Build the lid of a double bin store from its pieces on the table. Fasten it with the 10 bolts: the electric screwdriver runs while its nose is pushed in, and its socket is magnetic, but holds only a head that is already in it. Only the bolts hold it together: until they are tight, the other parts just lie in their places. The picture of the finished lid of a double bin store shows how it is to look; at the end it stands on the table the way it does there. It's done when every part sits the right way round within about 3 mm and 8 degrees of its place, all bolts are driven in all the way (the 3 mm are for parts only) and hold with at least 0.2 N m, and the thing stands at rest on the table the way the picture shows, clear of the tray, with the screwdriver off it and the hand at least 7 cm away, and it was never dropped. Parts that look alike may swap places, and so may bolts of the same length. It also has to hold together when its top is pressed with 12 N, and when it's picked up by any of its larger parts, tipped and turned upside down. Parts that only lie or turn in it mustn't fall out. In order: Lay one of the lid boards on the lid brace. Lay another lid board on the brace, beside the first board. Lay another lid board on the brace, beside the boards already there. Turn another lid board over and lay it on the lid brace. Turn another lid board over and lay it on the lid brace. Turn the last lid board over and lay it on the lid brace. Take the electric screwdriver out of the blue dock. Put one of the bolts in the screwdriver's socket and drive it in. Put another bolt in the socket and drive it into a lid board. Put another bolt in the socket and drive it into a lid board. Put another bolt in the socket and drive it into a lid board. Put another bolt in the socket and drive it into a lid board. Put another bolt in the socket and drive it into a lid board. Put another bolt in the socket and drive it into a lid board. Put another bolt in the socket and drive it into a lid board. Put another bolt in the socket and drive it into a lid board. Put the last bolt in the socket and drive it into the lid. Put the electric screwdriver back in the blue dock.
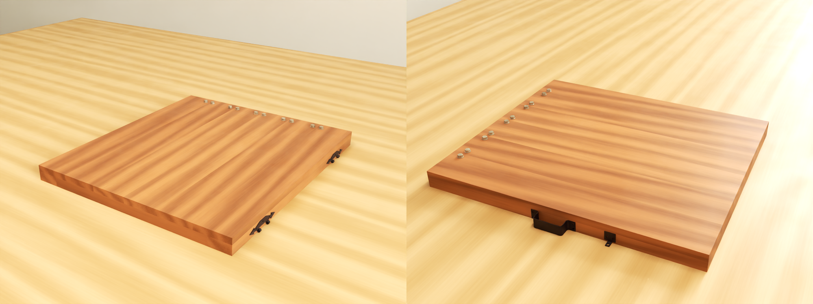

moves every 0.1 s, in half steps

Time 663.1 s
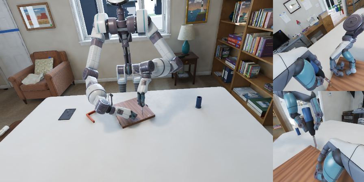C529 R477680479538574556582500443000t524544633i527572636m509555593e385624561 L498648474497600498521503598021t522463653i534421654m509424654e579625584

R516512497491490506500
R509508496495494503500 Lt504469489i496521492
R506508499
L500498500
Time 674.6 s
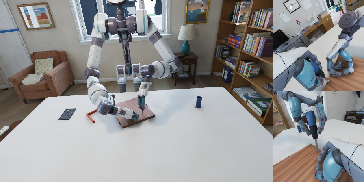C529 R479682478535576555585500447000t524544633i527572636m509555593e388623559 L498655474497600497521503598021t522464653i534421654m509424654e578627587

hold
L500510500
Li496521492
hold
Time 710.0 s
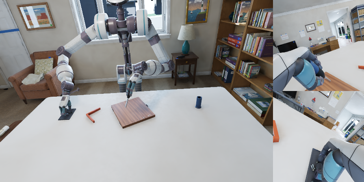C529 R336688506503599485480486403000t524545633i527572636m509555593e303588637 L474644501466587464506540592021t522464653i535421654m509424654e569643626

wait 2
R500504500t500499501
R500506500t500502500i500497499
R500508500t500504500i500494500
R500508500t500504500
Rt500503501i500496500
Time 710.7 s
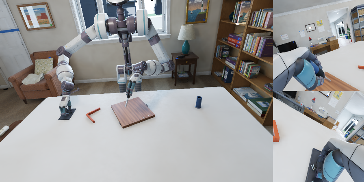C529 R336688507503599485480486403000t524549632i527568636m509555593e304588637 L474644501466587464506540592021t522464653i535421654m509424654e569643626

Rt500503501
Rt500499500i500498499m500500499
Rt501501499i501496498m500500497
Rt501503498i501494497m500499496
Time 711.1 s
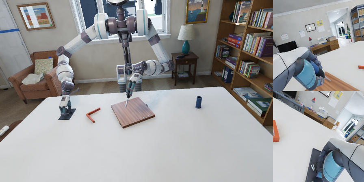C529 R336688506503599485480486403000t524550632i528566635m509555592e304588637 L474644501466587464506540592021t522464653i535421654m509424654e569643626

Rm500500496
R500498502m500500496
R500490502t501503499i501496498m500500496
R500482500t500501499i500498499m500500496
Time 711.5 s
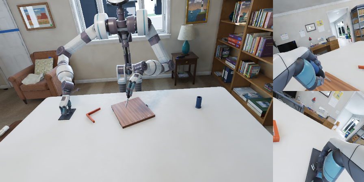C529 R336688507503599485480486403000t524550633i528565635m509554586e303588638 L474644501466587464506540592021t522464653i535421654m509424654e569643626

R500478498m500500497
R500486500
Rt501503499
hold
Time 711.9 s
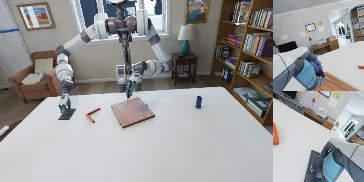C529 R336685507503599485480486403000t524549632i528565635m509554583e302586638 L474644501466587464506540592021t522464653i535421654m509424654e569643626

Rm500500501
Ri501497499
hold
R502498500
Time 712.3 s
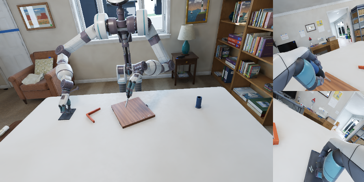C529 R336685507503599485480486403000t524550633i528565636m509554584e302585638 L474644501466587464506540592021t522464653i535421654m509424654e569643626

R506494499500500498500
R518490496501498496500
R529486494503496493500
R545482489502492489500
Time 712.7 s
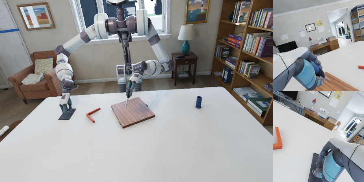C529 R341682505507599486482488403000t524550633i528565636m509554584e302585636 L474644501466587464506540592021t522464653i535421654m509424654e569643626

R560482483503488485500
R572482481506488480500
R577482480508486478500
R582486481506486478500
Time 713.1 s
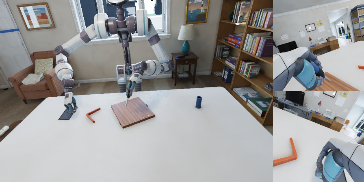C529 R358678501522597491490493401000t524550633i528565636m509554584e302585630 L474644501466587464506540592021t522464653i535421654m509424654e569643626

R584490480505486476500
R584494480505484476500
R583494478505484476500
R583496478507486476500
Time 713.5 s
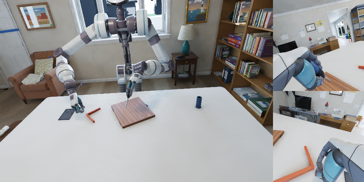C529 R377677498538592499500499400000t524550633i528565636m509554584e305588621 L474644501466587464506540592021t522464653i535421654m509424654e569643626

R583494478507486476500
R586496480505486476500
R586496480505486476500
R584498482506486478500
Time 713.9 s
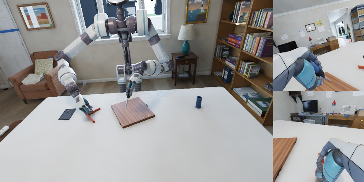C529 R396676494553584508511503401000t524550633i528565636m509554584e310594612 L474644501466587464506540592021t522464653i535421654m509424654e569643626

R584498480506486478500i500498499e534534456
R586498482505484476500
R586500482505484476500
R584500482506486478500
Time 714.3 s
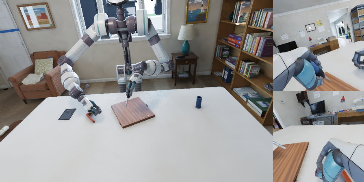C529 R415675490565574519523504403000t524550633i528565636m509554584e319603602 L474644501466587464506540592021t522464653i535421654m509424654e569643626

R584500482506486478500
R585500484506486478500
R587502488505486476500
R589500487505488476500
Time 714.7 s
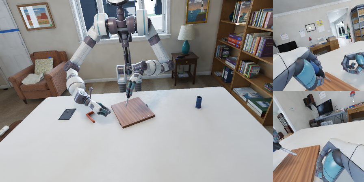C529 R434675487574561529534503406000t524550633i528565636m509554584e332615595 L474644501466587464506540592021t522464653i535421654m509424654e569643626

R590502489506488478500e568542463
R586502492506488480500
R581502495504488481500
R571504497505490485500
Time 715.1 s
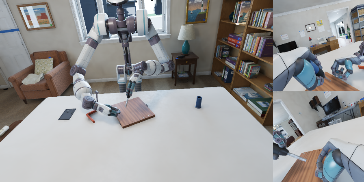C529 R453674486579548538543501410000t524550633i528565636m509554584e347624588 L474644501466587464506540592021t522464653i535421654m509424654e569643626

R555502501504492489500
R537500502502494491500
R523500503
R513500501
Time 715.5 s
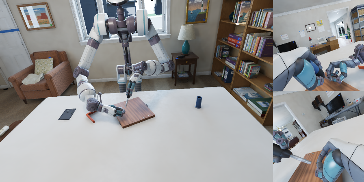C529 R461674487580543542547501412000t524550633i528565636m509554584e355627585 L474644501466587464506540592021t522464653i535421654m509424654e569643626

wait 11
Rt501503498
hold
hold
hold
hold
hold
hold
hold
hold
hold
hold
Rt502503498
hold
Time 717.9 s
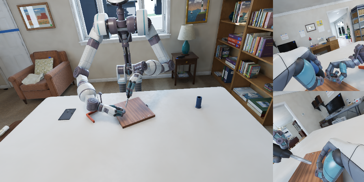C529 R461674487580543542546501411000t524550633i528565635m509554584e355627585 L474644501466587464506540592021t522464653i535421654m509424654e569643626

hold
Rt501503499
hold
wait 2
R503500503
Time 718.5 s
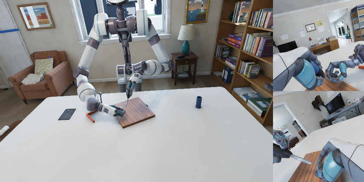C529 R461674487580543542546501411000t525550633i528565636m509554584e355627585 L474644501466587464506540592021t522464653i535421654m509424654e569643626

R506498507
R508496510
R509494512502500502500
R508494510
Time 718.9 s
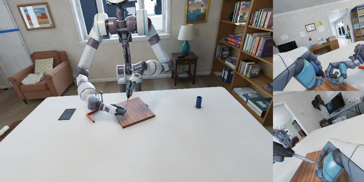C529 R463674489579544542546502411000t525550633i528565636m509554584e354627586 L474644501466587464506540592021t522464653i535421654m509424654e569643626

R506492507
R505494503
hold
hold
hold
